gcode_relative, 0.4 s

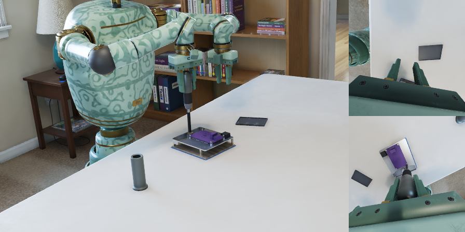R 510 -119 987, -2 0 -100, -34 -94 0, 35. L 460 189 921, 0 0 -100, 100 0 0, 34. Base. Camera 1507 -1424 1476, -59 73 -34, 79 61 -8

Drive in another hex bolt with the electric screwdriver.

T1 G91 G1 X1.5 Y-0.3 Z-11.4 A0.0 B0.0 C0.0 S25.6
